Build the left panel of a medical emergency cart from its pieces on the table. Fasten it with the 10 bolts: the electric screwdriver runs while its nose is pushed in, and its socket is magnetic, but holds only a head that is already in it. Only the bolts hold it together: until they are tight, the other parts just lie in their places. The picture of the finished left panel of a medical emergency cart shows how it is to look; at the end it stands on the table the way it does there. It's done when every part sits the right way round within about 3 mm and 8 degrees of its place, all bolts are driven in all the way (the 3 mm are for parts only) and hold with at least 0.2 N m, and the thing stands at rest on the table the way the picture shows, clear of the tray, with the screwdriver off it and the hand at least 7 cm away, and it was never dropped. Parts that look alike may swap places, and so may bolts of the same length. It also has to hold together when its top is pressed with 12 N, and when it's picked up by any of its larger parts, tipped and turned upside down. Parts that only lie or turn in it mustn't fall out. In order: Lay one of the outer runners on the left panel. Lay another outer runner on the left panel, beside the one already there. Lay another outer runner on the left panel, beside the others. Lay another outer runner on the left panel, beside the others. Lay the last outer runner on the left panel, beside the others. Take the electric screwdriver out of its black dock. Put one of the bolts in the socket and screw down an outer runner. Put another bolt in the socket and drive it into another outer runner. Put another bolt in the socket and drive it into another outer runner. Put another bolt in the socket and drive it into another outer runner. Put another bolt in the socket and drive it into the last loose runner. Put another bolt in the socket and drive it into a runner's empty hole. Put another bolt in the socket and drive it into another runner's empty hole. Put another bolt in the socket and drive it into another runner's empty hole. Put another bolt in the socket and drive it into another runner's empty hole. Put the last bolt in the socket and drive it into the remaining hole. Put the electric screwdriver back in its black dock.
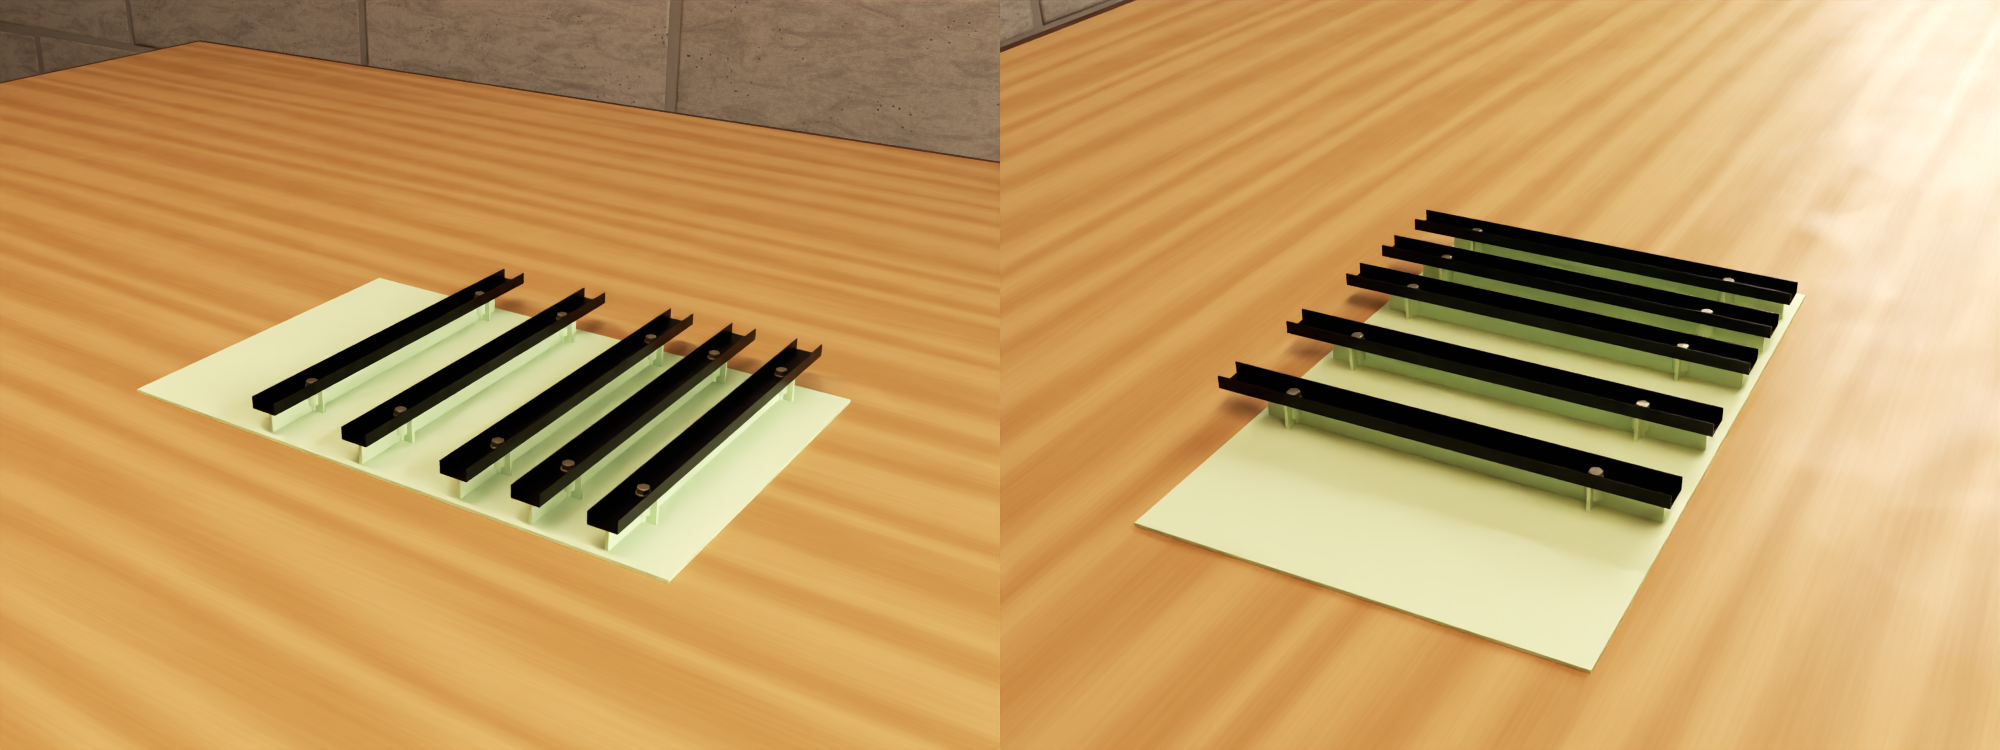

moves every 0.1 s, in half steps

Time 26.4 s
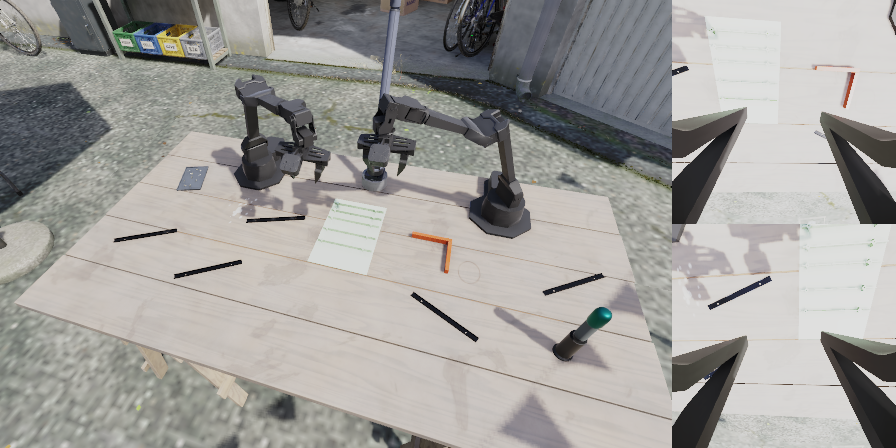C547 R472672453499600501596502472066 L528664449503600501596498471066

R500482500495500498500 L503482501499500504500
hold
hold
hold
hold
L500482500498500507500
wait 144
R499484503497500497500
hold
hold
hold
hold
hold
hold
hold
hold
hold
hold
hold
hold
hold
hold
hold
hold
hold
hold
hold
hold
hold
hold
hold
hold
hold
hold
hold
hold
hold
hold
hold
hold
hold
hold
hold
hold
hold
hold
hold
hold
hold
hold
hold
hold
hold
hold
hold
hold
hold
hold
hold
hold
hold
hold
hold
hold
hold
hold
hold
hold
hold
hold
hold
hold
hold
hold
hold
hold
hold
hold
hold
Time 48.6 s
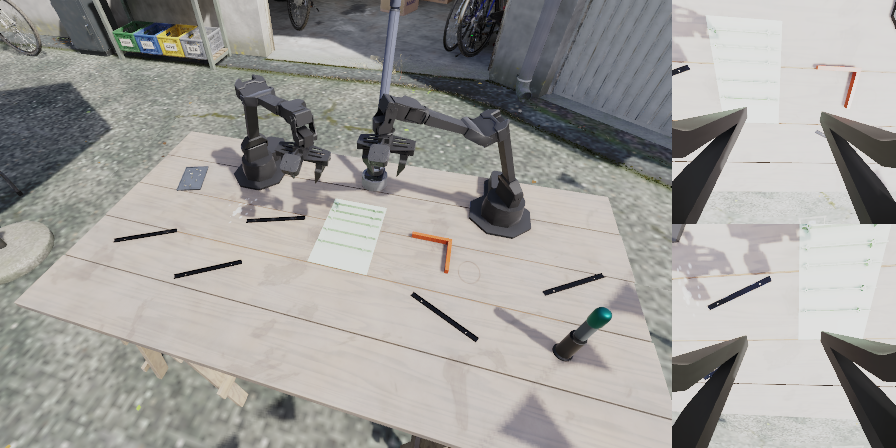C547 R472672453499600502596502472066 L527664448502600500596498471066

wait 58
R494486502494496496461 L506482494498504505461
R484490503494486496500 L511486482498510507500
R468500511494472494500 L515494463498522507500
R448506520494456494500 L524504441498534507500
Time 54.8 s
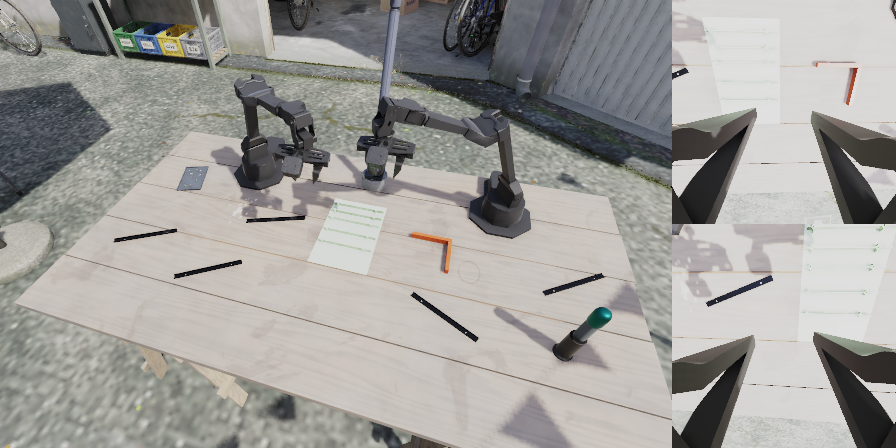C547 R471674454499600502598501480048 L527666447502600500594498465045

R430522529494442494500 L534512421499546509500
R416540538492428494500 L545526404497558510500
R408554547492420494500 L555538396496566508500
R406564552492418494500 L563544400496570508500
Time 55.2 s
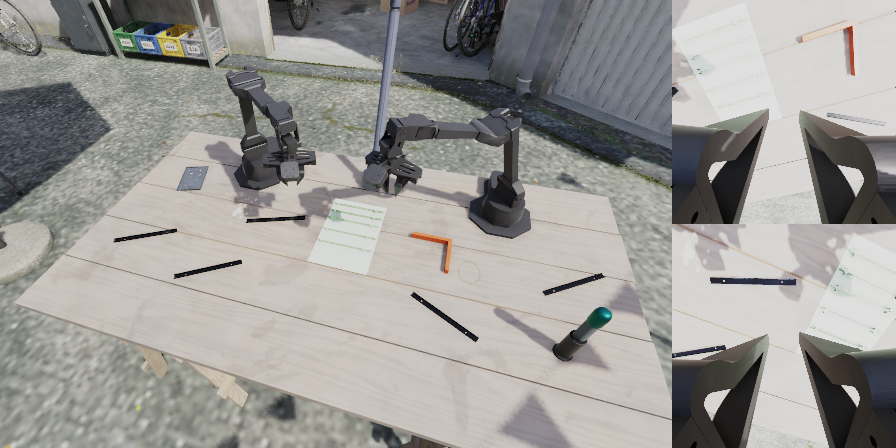C547 R460682459500600500598500519027 L532673433501600500578499437027

R411570554492418494500 L571548406496570506500
R418576550492418496500 L577550410496570506500
R426586538492416496500 L580556413496570506500
R432598524493412498500 L580564413498570505500
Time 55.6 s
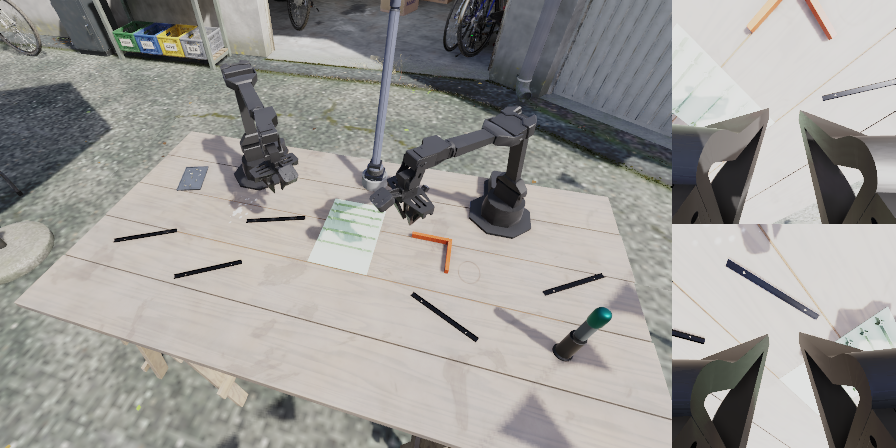C547 R446696467502600499577499563027 L543685418501600500545499411027

R437604513493408498500 L572568409497570503500
R441604508491404499500 L560564405497568503500
R445596506491408499500 L549556398495566504500
R452586508492418501500 L542558390495566504500
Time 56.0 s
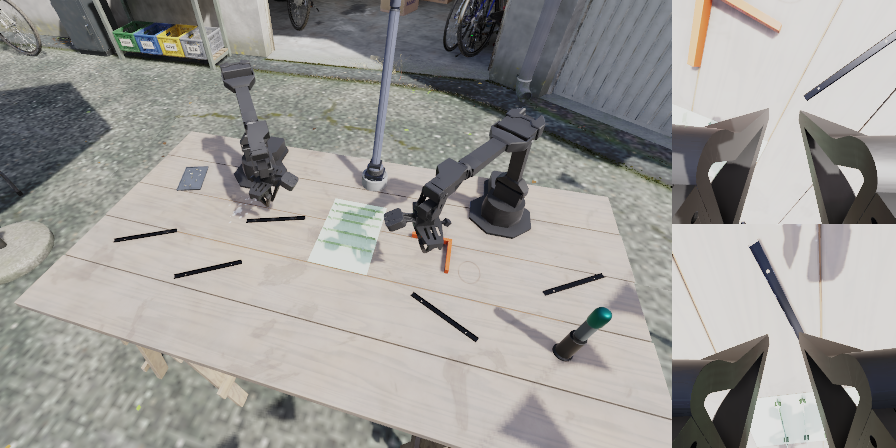C547 R437713469503600498532501595027 L553697404501600499506499400027

R458570508494434500500 L543560386495566504500
R468552507496452499500 L550562387494566502500
R479534505496470501500 L553562391494564502500
R488518502498484501500 L556562394494564502500
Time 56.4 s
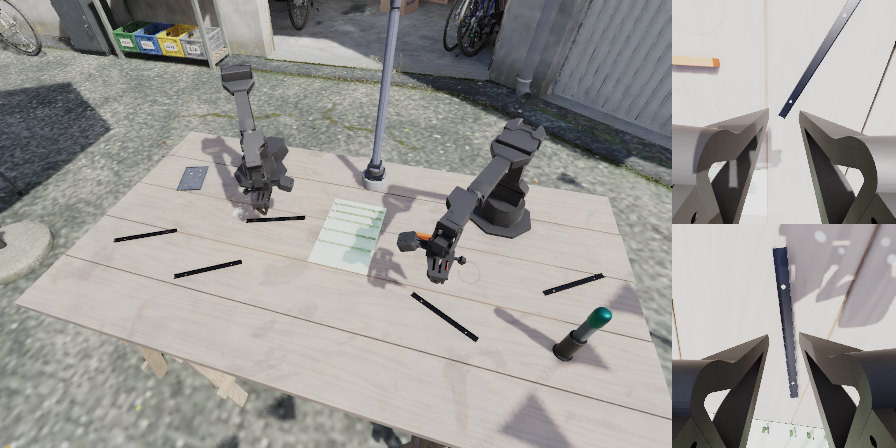C547 R431723470504600496500504600027 L561709387500600499467499406027

L554558401494560502500
R496500499 L553550410494554502500
L546538425492544503500
L535524441492532503500
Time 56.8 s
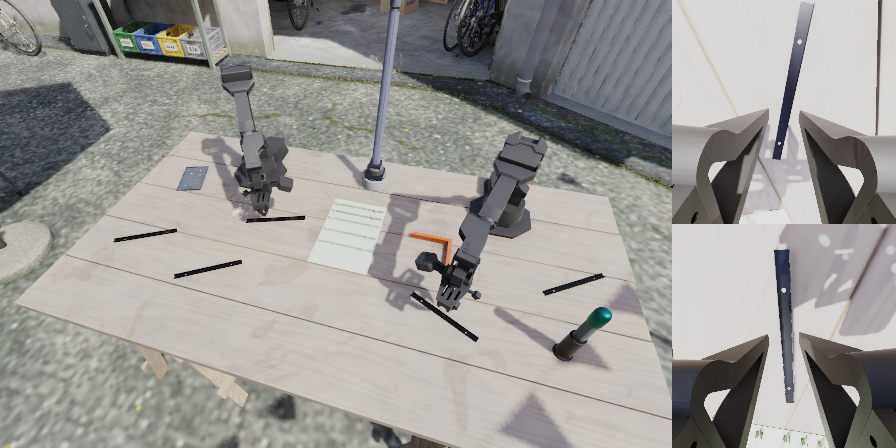C547 R431724471503600496497504600027 L571721374500600499438499421027

L522510459492520503500
hold
hold
L497486486
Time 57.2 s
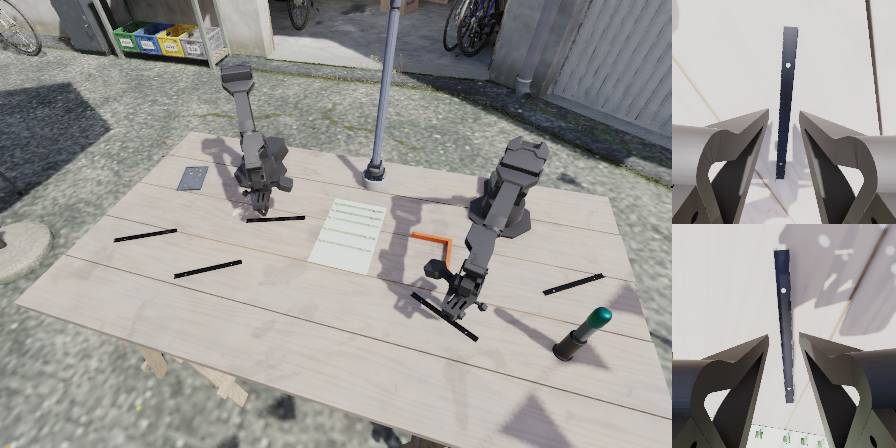C547 R431724471503600496497504600027 L574724370500600498432498427027

L498484488497502503500
hold
hold
hold
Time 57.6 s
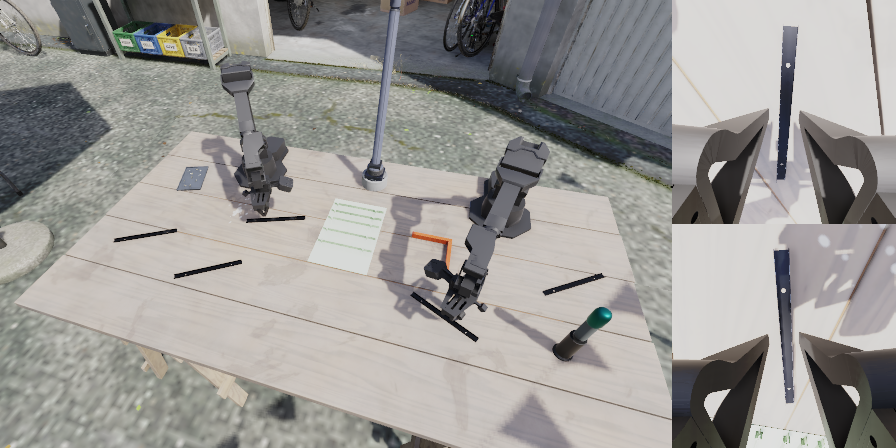C547 R430724471503600496497504600027 L574724370500600498431499427027

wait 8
L496484489
L500488494497498503500
L501494496499498503500
L502500495
L502510495
L502524493
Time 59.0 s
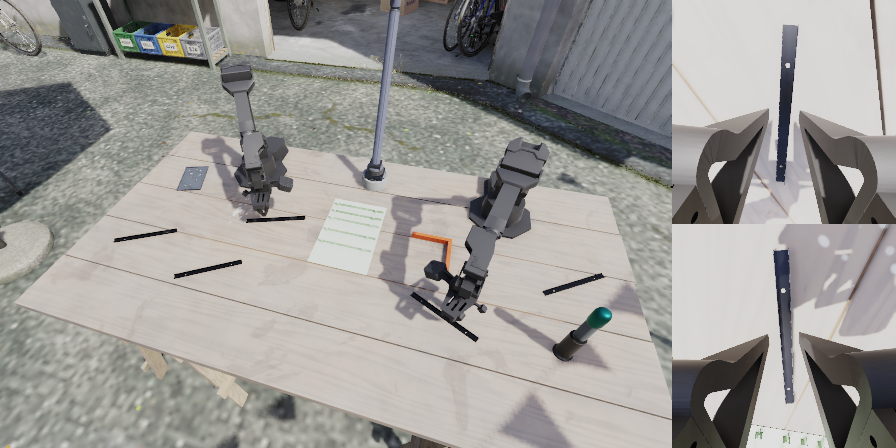C547 R430724471503600497497504600027 L574726370500600498432499427027

L499532492
L499530492498498501500
L500524494
L502516493
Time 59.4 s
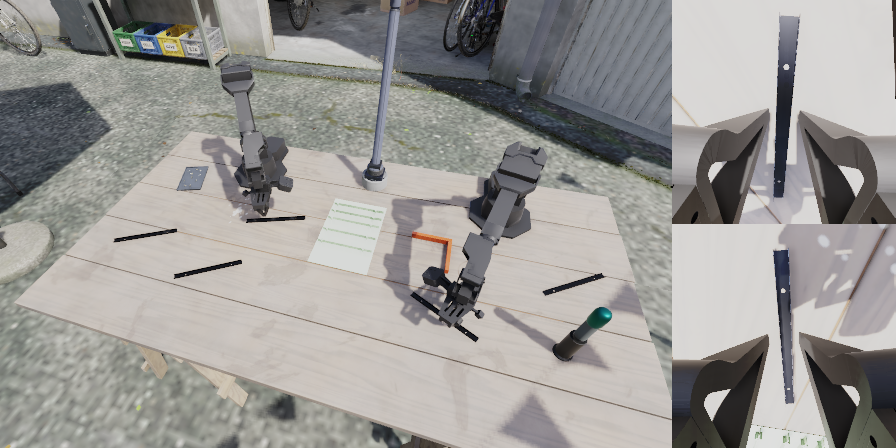C547 R430724471503600497497504600027 L574732370500600499432499427027

L502508495
hold
hold
hold
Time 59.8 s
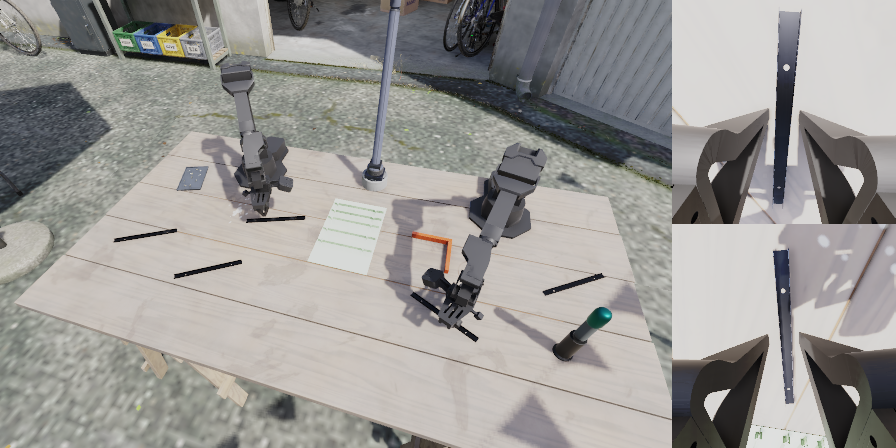C547 R430724471503600497497504600027 L574733370500600499432499427027

L502492495499498503496
hold
L502492495499498503496
L501492496498498501496
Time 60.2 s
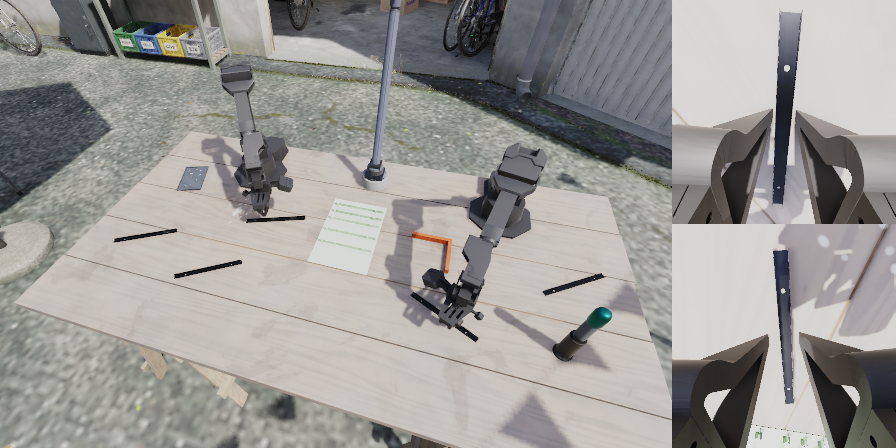C547 R430724471503600497497503600027 L574733369500600499432499427019

L501492496498498501496
L501492496498498501496
L501492496498498501496
L501490496498498501496
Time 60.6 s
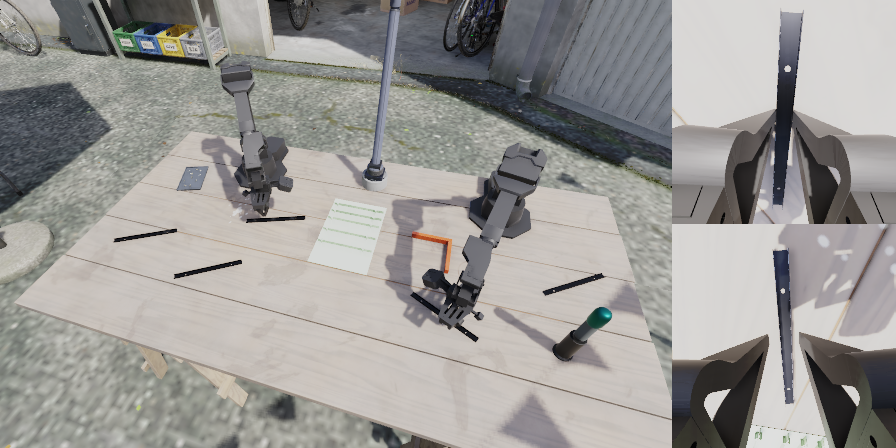C547 R430724471503600497497503600027 L574733370500600499432499426014

hold
L501490496498498501496
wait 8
L498488494
L495476491495500504500
L489462487493500505500
L487454486
L485446486491500505500
L482436489
L477426493
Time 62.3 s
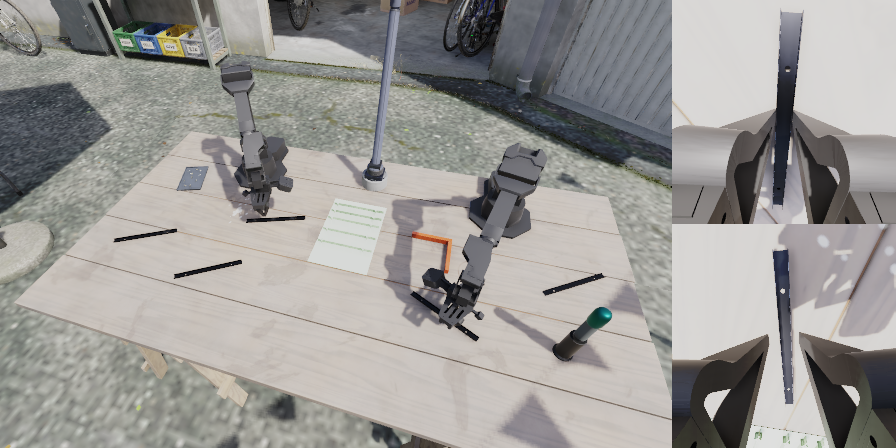C547 R430724471503600497497503600027 L574732370500600500432500426014

L460416506490496508500
L441416520490494508500
L417424542492492507500
L396434561492492507500
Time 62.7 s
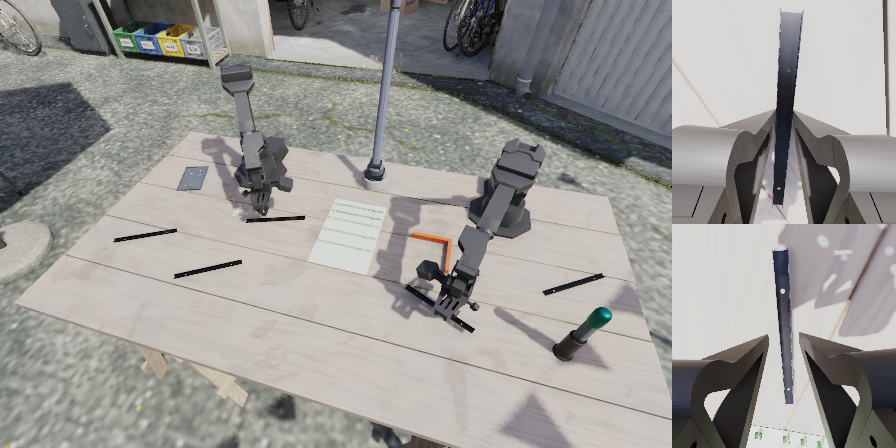C547 R430724471503600497497503600027 L568726373500600499435499424014

L383444577493490509500
L380448586493490509500
L382448592493490509500
L385450595493488509500
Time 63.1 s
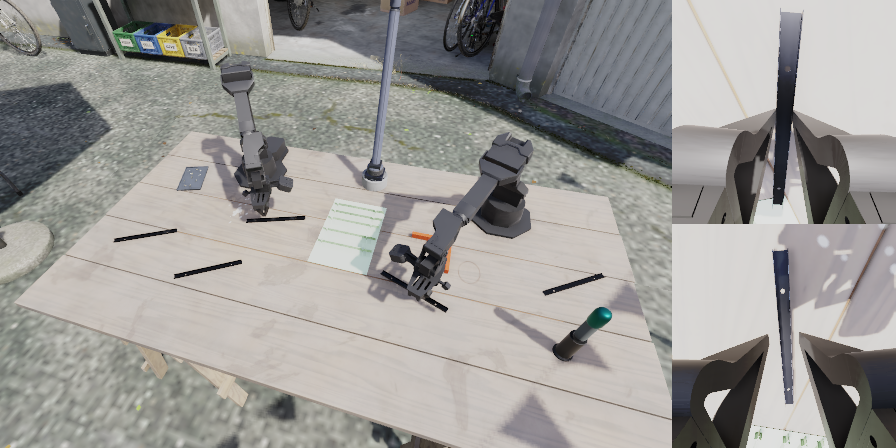C547 R430724471503600497497503600027 L552724387500600499440499420014

L389450600493488511500
L393450605493488511500
L401450611495488510500
L408448614495488510500
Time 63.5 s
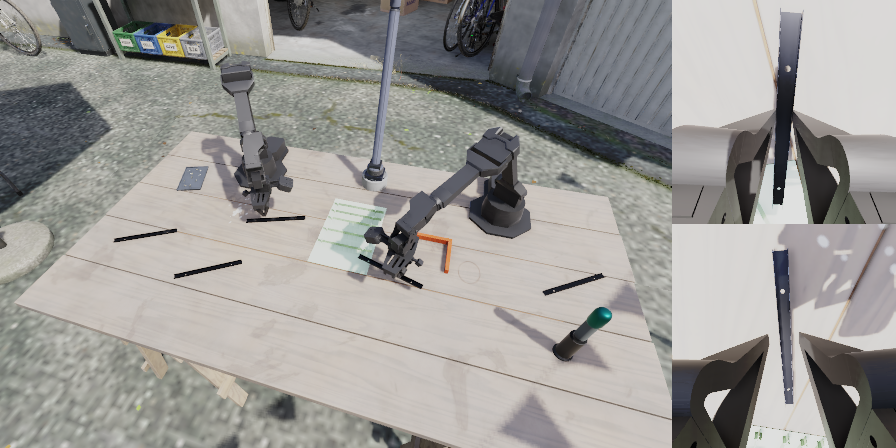C547 R430724471503600497497503600027 L537723405500600499447499415014

L417448620496488512500
L422448624496488512500
L430450628498488511500
L438454632498488511500
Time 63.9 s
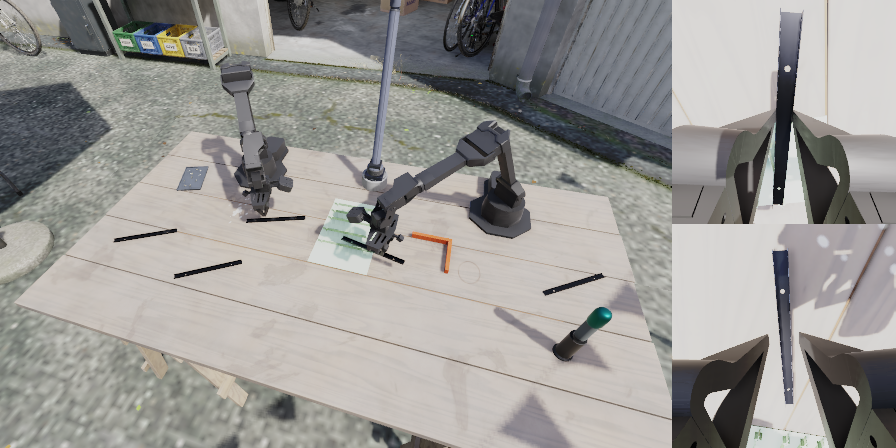C547 R430724471503600497497503600027 L526721425499600499454498411014

L445456635500488511500
L450456638500488511500
L457458640501488508500
L464456640501488508500
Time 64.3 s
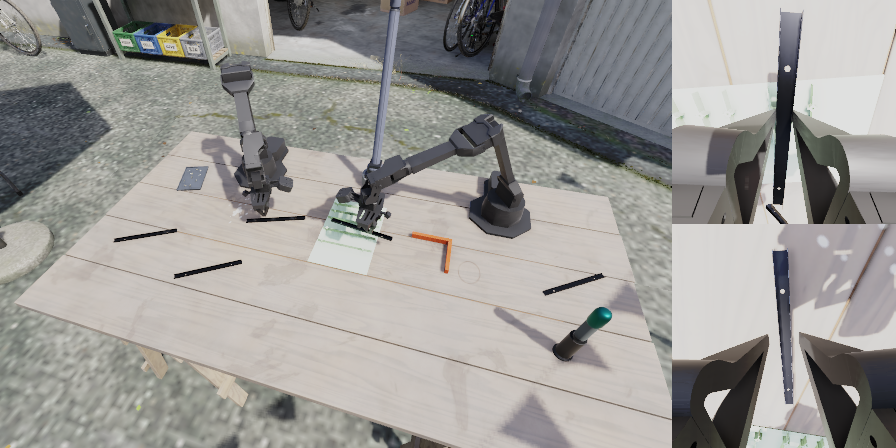C547 R430724471503600497497503600027 L518720446498600499461498408014

L475458640501488508500
L481460640501488508500
L488474636500490506500
L495492625501490504500
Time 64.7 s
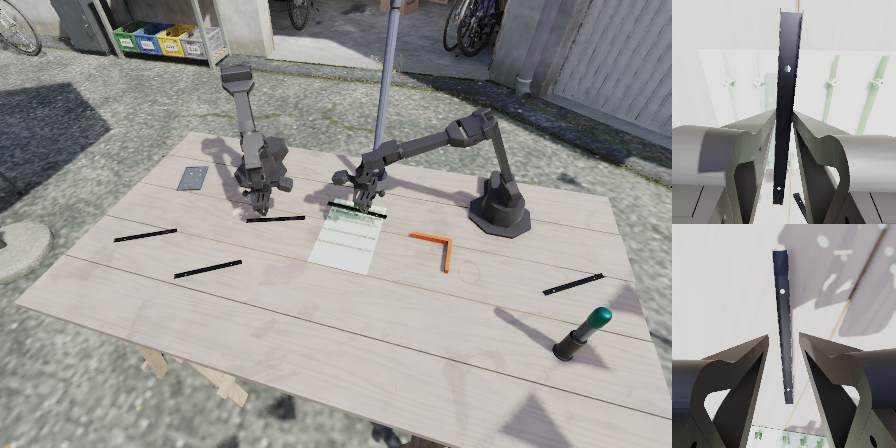C547 R430724471503600497497503600027 L516719468498600499468499405014

L499504602501492502500
L501512576501494504500
L502518548
L501518527
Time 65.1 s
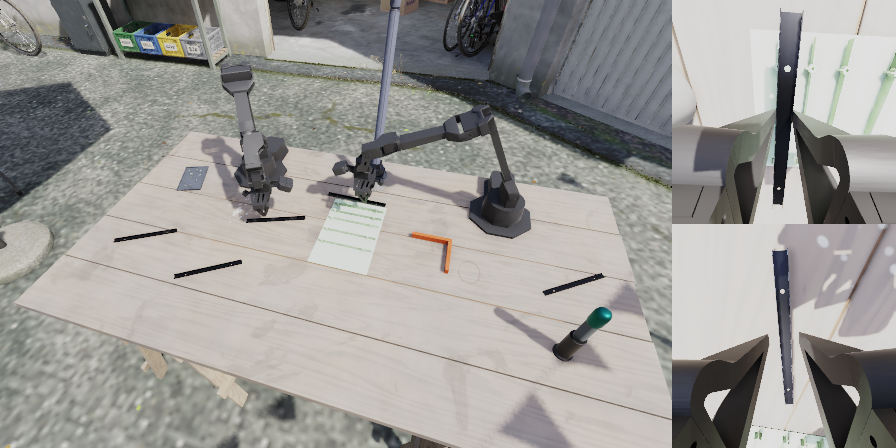C547 R430724471503600497497503600027 L517722482498600500471499404014

L498510513
L498502505
hold
hold
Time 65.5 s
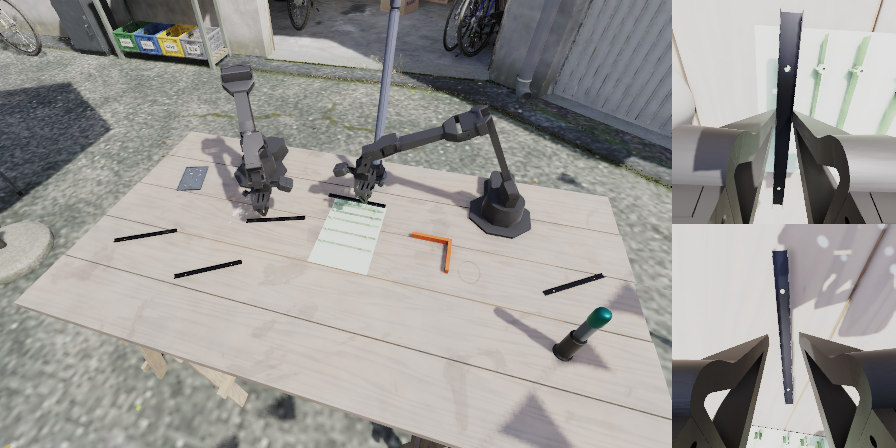C547 R430724471503600497497503600027 L517724483498600500471499404014

hold
L497490503501498502500
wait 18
L495490504
L494500502
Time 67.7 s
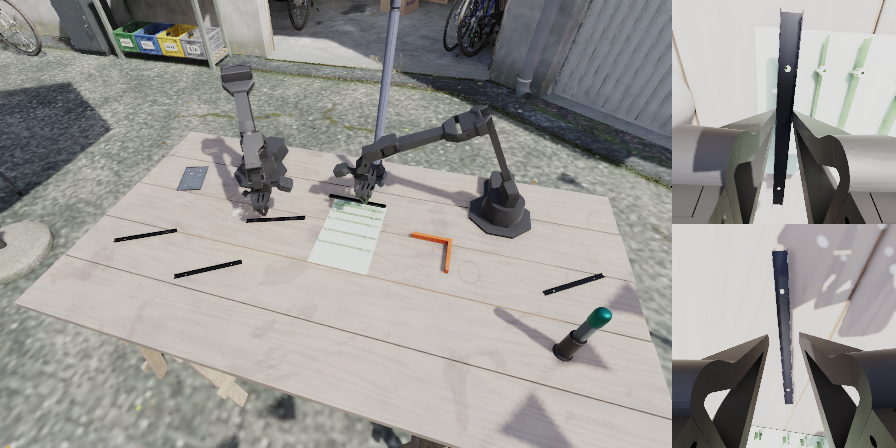C547 R430724471503600497497503600027 L517725483499600500471499404014

L494510500501496504500
L495518504
L498520505
L498516505501498502500
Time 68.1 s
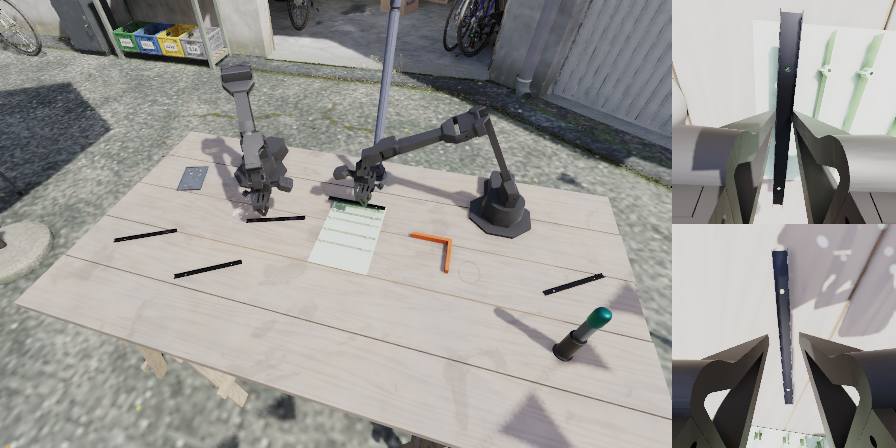C547 R430724471503600497497503600027 L517728483498600500472499404014

L498508505
hold
L496496506
hold
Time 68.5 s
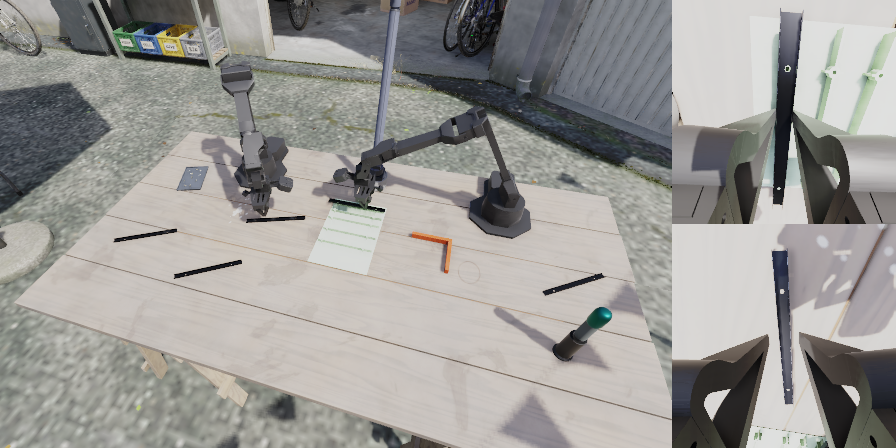C547 R430724471503600497497503600027 L517730483499600500473499404014

hold
hold
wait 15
L495490504501500504514
L495490504501500504510
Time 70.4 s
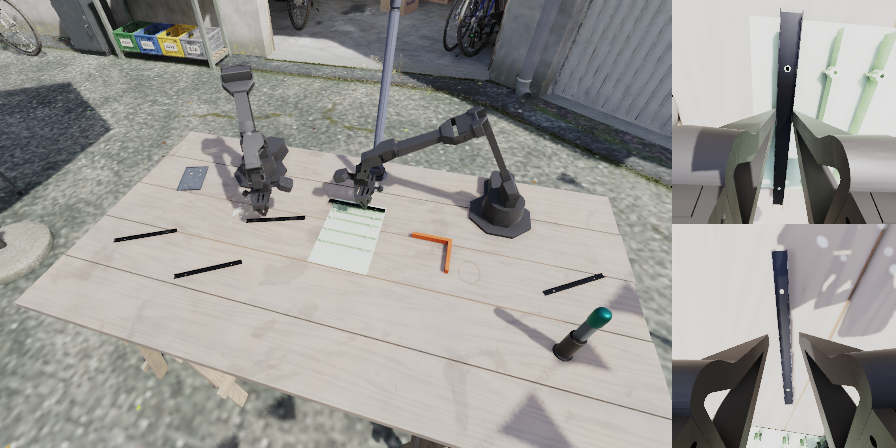C547 R430724471503600497497503600027 L517730483499600500473499404018

hold
hold
L497490503
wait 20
L495486504
L490474501500500506500
L483462500501500510500
L482454498
